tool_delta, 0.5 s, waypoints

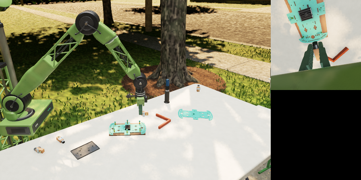R 16 767 1311, 0 100 0, -2 1 100, 17. Base. Camera 1641, -1 41 91, 100 2 0

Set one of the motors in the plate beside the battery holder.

R500500501500500500490 B436453494
